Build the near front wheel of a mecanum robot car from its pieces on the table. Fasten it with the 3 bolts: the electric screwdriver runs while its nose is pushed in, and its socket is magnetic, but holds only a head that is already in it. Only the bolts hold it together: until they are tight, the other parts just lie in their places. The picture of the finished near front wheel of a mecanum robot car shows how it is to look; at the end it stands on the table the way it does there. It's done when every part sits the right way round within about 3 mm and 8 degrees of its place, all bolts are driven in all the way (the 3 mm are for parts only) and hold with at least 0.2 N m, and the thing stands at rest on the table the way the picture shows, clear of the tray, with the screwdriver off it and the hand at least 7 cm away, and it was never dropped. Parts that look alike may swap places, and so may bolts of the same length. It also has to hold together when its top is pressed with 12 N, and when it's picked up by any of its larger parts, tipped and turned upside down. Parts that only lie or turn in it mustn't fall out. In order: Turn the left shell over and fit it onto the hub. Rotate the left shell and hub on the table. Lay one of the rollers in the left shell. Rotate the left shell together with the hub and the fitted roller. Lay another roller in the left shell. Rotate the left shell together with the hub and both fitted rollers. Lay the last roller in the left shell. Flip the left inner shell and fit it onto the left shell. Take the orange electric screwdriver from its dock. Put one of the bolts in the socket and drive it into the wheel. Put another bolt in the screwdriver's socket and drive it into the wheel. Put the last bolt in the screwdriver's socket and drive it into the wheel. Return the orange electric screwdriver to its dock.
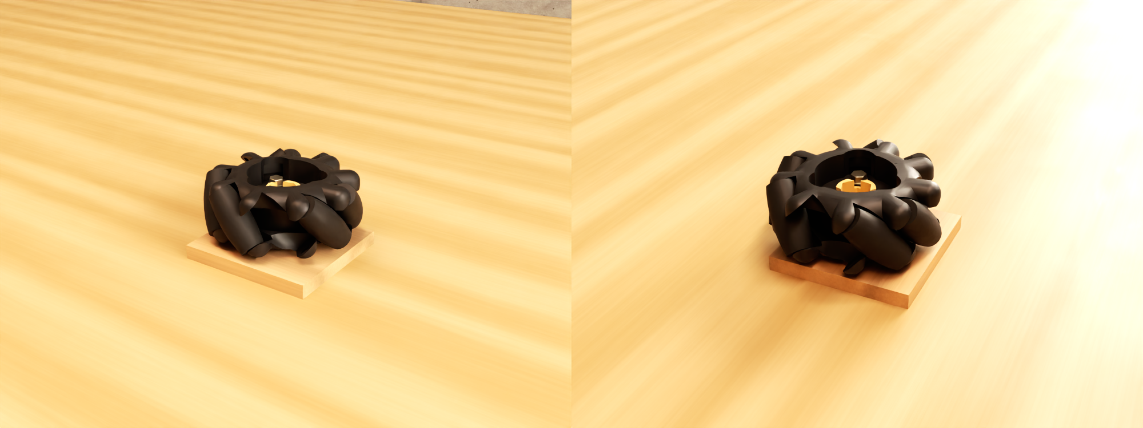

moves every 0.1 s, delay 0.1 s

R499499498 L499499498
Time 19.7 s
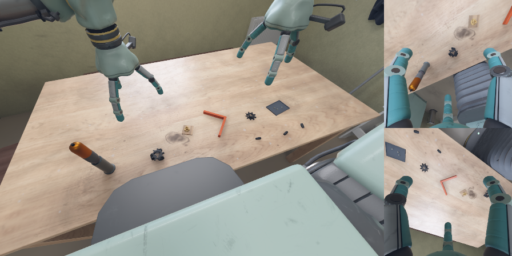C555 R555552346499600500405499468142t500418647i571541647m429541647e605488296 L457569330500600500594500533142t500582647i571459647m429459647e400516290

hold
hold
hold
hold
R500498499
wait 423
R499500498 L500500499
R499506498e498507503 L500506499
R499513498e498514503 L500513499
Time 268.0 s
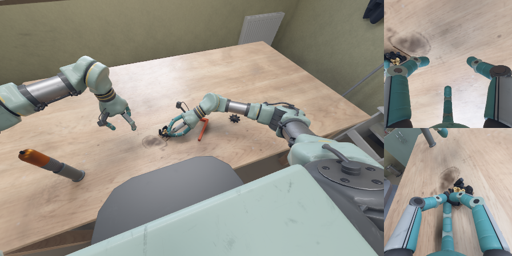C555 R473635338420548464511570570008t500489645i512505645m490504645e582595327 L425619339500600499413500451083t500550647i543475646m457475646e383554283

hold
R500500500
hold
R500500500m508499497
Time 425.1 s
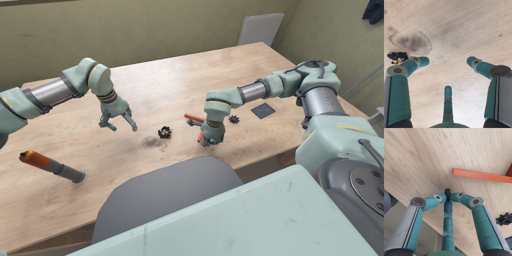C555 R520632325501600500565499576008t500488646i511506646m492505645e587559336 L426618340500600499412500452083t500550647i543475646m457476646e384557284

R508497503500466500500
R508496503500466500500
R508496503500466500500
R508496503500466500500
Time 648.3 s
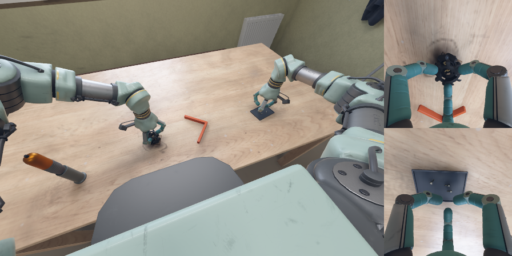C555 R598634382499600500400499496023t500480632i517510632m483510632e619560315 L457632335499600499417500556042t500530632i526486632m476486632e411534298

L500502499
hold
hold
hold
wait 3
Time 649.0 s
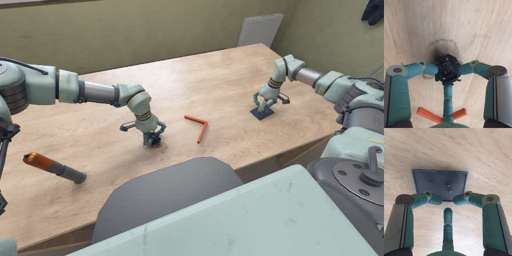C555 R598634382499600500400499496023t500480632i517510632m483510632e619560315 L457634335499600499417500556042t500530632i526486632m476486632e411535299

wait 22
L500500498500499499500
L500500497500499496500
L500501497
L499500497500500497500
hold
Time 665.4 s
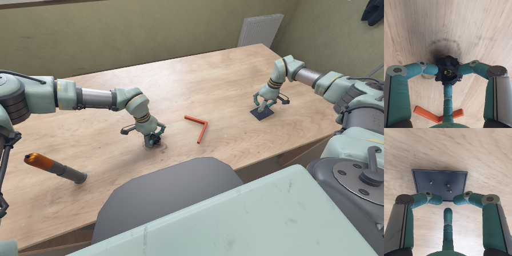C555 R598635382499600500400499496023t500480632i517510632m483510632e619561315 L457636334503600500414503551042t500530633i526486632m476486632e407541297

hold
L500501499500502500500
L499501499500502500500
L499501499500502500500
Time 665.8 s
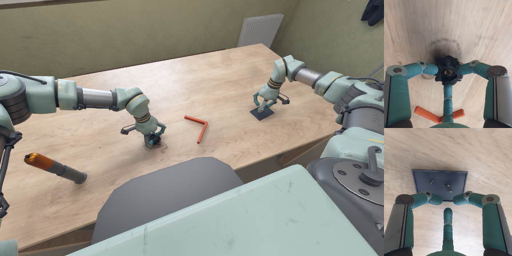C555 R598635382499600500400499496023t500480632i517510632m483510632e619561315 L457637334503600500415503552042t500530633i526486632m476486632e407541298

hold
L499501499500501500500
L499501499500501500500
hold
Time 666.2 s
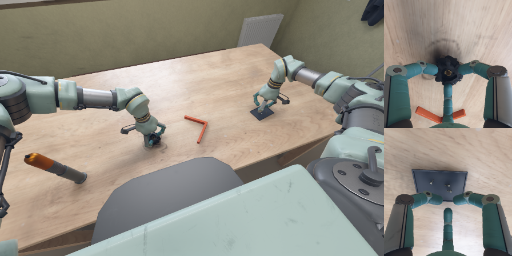C555 R598635382499600500400499496023t500480632i517510632m483510632e619561316 L457637335503600499416503554042t500530633i526486632m476486632e407541298

hold
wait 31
Lt500498499i496501499m504502499
Lt500501500i499499500m499500500
Lt500502500i501499501m497499501
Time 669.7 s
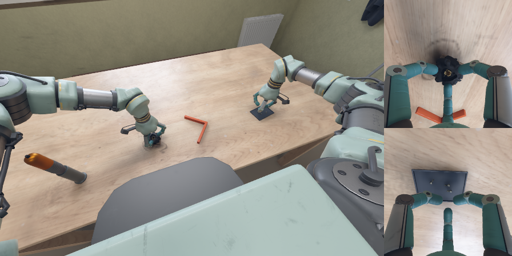C555 R598635382499600500400499496023t500480632i517510632m483510632e619561315 L457637335503600499416503554042t500530632i526486632m476486632e407542298

Lt500504502i503497502m495497502
Lm495497502
Lt500504504i504497504m494497504
Lt500502502i502499502m497499502
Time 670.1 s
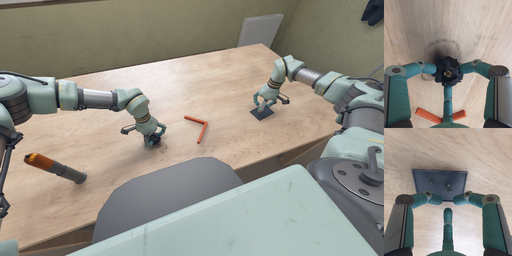C555 R598635382499600500400499496023t500480632i517510632m483510632e619561315 L457637334503600499416503554050t500533634i528483634m471483634e407542298

Lm499500502
hold
Lt500501502i502499503m499499503
Lt500502503
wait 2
Lt500502502i504498505m496498505
Lt500509508i508496508m492495508
Lm493496507
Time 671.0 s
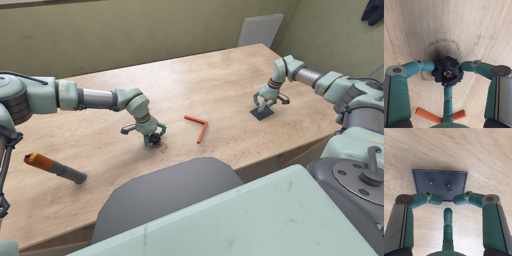C555 R598635382499600500400499496023t500480632i517510632m483510632e619561315 L457637334503600499416503554059t500537639i533481639m467481639e407542298

hold
hold
Lt500501500
hold
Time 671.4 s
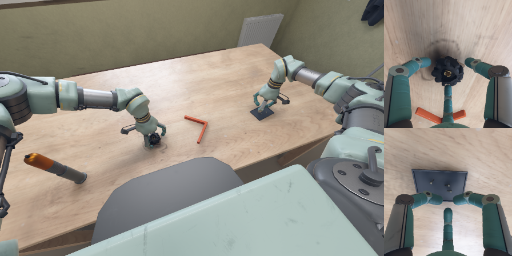C555 R598635382499600500400499496023t500480632i517510632m483510632e619561315 L457637334503600499416503554076t500546647i540477646m460477646e407542298

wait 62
L500499498500501500500t500504500i503498500m496498500
L500498498500506501500t500506500i505497500m495497500
L501498498501512501500
L503497497501522501500
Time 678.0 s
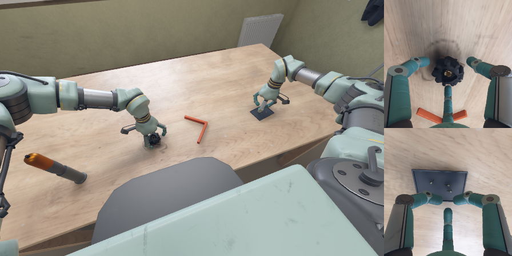C555 R598635382499600500400499496023t500480632i517510632m483510632e619561315 L457637334503600499418503557084t500550647i543475646m457475646e407542298

L504497496501531502500
L505496495501537502500
L504496496501538502500
L503496496500533502500
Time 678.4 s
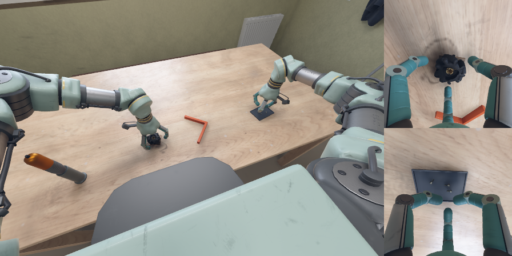C555 R598635382499600500400499496023t500480632i517510632m483510632e619561315 L458637333501600500442501581087t500552647i545474646m455474646e409540299

L502497497500525502500
L502498498500515501500
hold
hold
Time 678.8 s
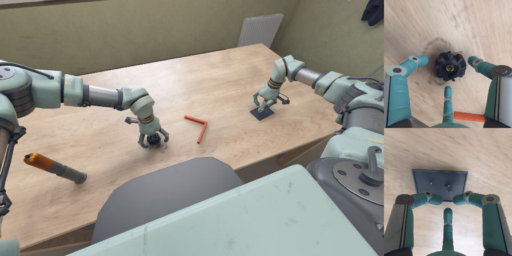C555 R598635382499600500400499496023t500480632i517510632m483510632e619561315 L459636333499600499466500594087t500552647i545474646m455474646e411538300

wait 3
Lt500497500i497502500m503502500
Lt500499500i498501500m502501500
Lt500499500
Lt500499500i498501500m502501500
hold
Lt500498500
hold
Lt500498500i499501500m501501500
Li498501500
Lm502501500
Lt500499500
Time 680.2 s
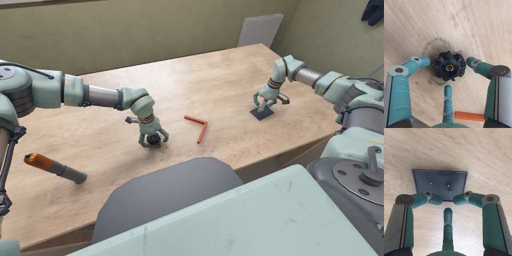C555 R598635382499600500400499496023t500480632i517510632m483510632e619561315 L459636333499600500467500594079t500548647i541477646m459477646e412538300

Lt500501500i500499500m500499500
Lt500502500i503498500m497498500
Lt500504500i504497500m495497500
Lt500504500i504498500
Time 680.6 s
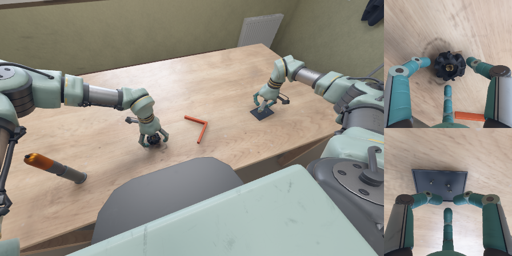C555 R598635382499600500400499496023t500480632i517510632m483510632e619561315 L459636333499600500467500594080t500549647i541476646m459476646e412538300

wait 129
L499498498
L499495498
L499491498
L500486498
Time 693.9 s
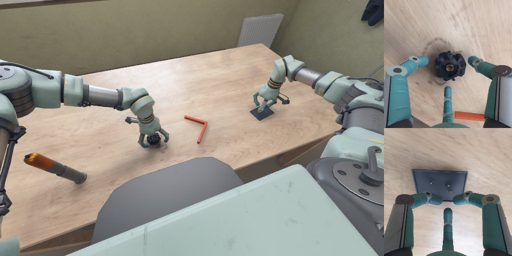C555 R598635382499600500400499496023t500480632i517510632m483510632e619561315 L459636333499600500467500594087t500552647i544474646m455474646e411537299

L499481498
L498476497
L493472494500501500500t500495500i495503500m504503500
L485467489500503500500
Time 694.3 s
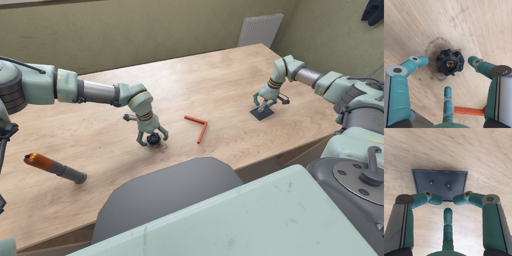C555 R598635382499600500400499496023t500480632i517510632m483510632e619561315 L459631333499600500467500594087t500552647i544474646m455474646e410534299

L475462484500506500500t500495500m504503500
L466457479500508500500t500495500i496502499m504502500
L460454475500509500500t500498500i498501500m502501500
L457452473500510500500t500490499i488507498m512507498
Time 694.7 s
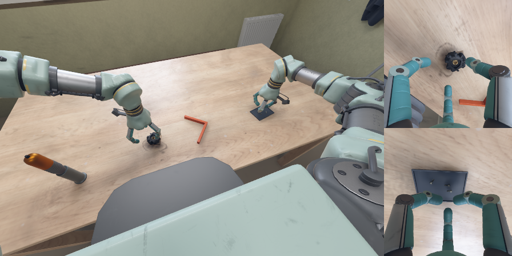C555 R598635382499600500400499496023t500480632i517510632m483510632e619561315 L452619329499600500472500596076t500546647i539477646m459477646e403524292

L457452472499510500500t500481496i477513494m524513494e468465457
L457452472499510500500t500499499i500500499m501500499
L458452472499510500500
L457452473500510500500
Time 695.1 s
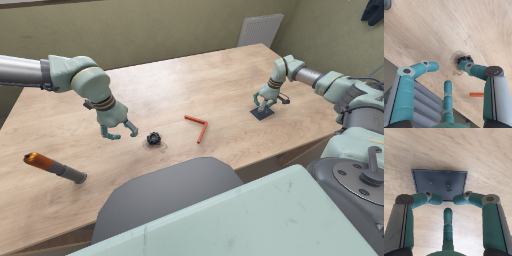C555 R598634382499600500400499496023t500480632i517510632m483510632e619561315 L438603320499600500483500599043t500533644i524486643m475485643e392512278

L457452473500510500500i507496501
L456453472500510500500
L455455471499509501500e475490449
L454462470499508501500
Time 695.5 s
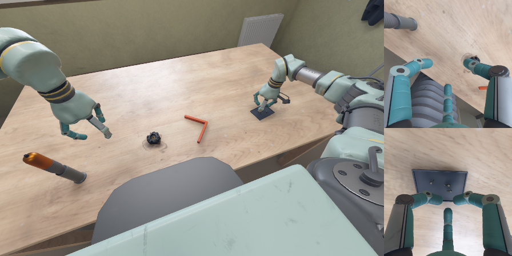C555 R598634382499600500400499496023t500480632i517510632m483510632e619560316 L424587311499600501495499600069t500543645i537479645m464479645e382503260

L451472469499506501500e472512450
L446484467e469525449
L443494465500502500500
L443500465e474533450
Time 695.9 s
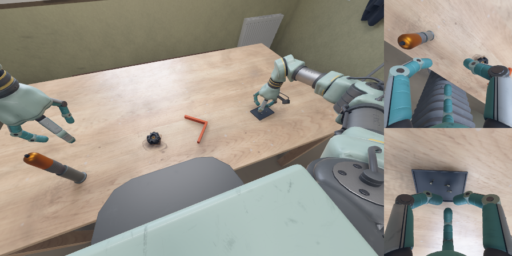C555 R598634382499600500400499496023t500480632i517510632m483510632e619561316 L408577302499600500503500600069t500543645i537478645m463478645e372506242

L448502467
L458502474e485528467
L471501482
L484501490
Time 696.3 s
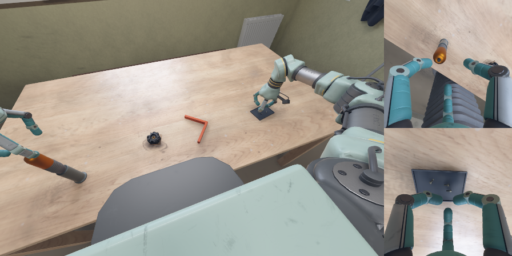C555 R598634382499600500400499496023t500480632i517510632m483510632e619561316 L391577291499600501503499600069t500543645i537478645m463478645e365516225

hold
hold
hold
hold
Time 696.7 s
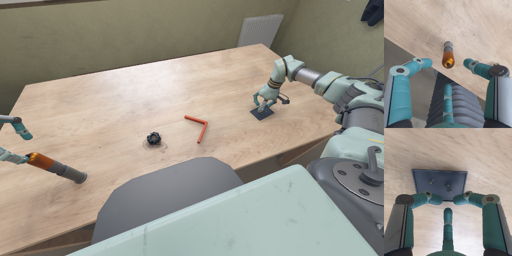C555 R598634382499600500400499496023t500480632i517510632m483510632e619561316 L387578289499600500503500600069t500543645i537478645m463478645e364520222

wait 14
Lt500502501i501499501m498499501
Lt500510503i509495503m491495503
Lt500524504i520488504m479488504
Lt500531501i527485501m472484501
Lt500529498i526485498m474485498
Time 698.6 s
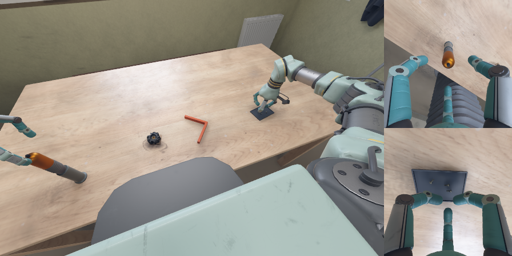C555 R598634382499600500400499496023t500480632i517510632m483510632e619561316 L387578289499600500503500600100t500559649i550471649m450471649e364520222

Lt500517497m484491497
Lt500508498
Lt500503499
Lt500501500
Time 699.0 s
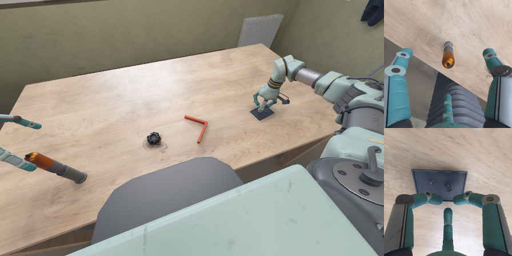C555 R598634382499600500400499496023t500480632i517510632m483510632e619561316 L387578289499600500503500600142t500581647i571459647m430459647e364520222

Lt500498500i499501500m501501500
Lt500486500i491505500m509505500
Lt500487500i490506500m510506500
Lt500489500i490506500m510506500
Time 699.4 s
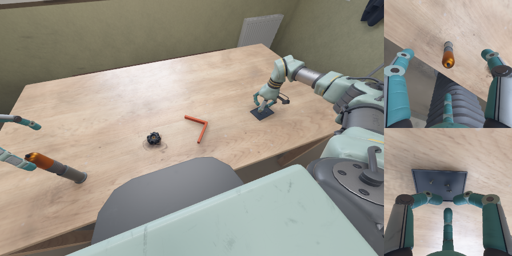C555 R598634382499600500400499496023t500480632i517510632m483510632e619561316 L387578289499600500503500600134t500574647i566462647m435462647e364520222

Lt500494500i491505500m509505500
Lt500495500i490506500m509506500
Lt500496500i490506500m509506500
Lt500495500i491505500m509505500
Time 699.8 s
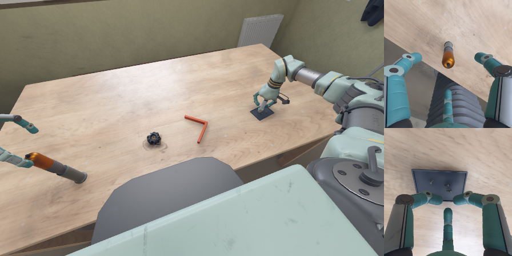C555 R598634382499600500400499496023t500480632i517510632m483510632e619561316 L387578289499600500503500600110t500565647i554469647m446469647e364520222

Lt500493500i490506500m510505500
Lt500492500i490506500m510505500
Lt500492500i490506500m510506500
Lt500492500i496502500m504502500
